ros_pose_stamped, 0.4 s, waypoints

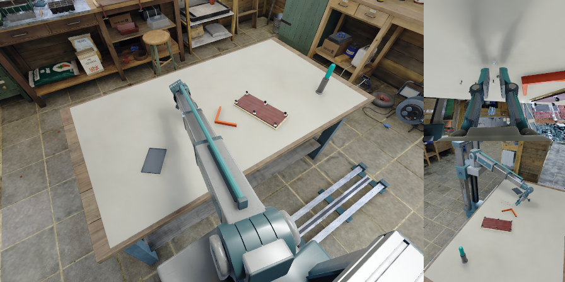R 733 -239 32, -45 -24 -86, 47 -88 0, 17. Base. Camera 18 130 902, 51 -33 -79, -54 -84 0
pose: {position: {x: 0.7330, y: -0.2390, z: 0.0321}, orientation: {x: 0.936, y: 0.234, z: -0.255, w: 0.064}}
gripper: {position: 0.0166}
base: {forward: 0.0000, left: 0.0000, turn_left: 0.000}

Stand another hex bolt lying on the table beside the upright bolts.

pose: {position: {x: 0.7329, y: -0.2387, z: 0.0203}, orientation: {x: 0.940, y: 0.218, z: -0.256, w: 0.060}}
gripper: {position: 0.0103}
base: {forward: 0.0000, left: 0.0001, turn_left: 0.000}
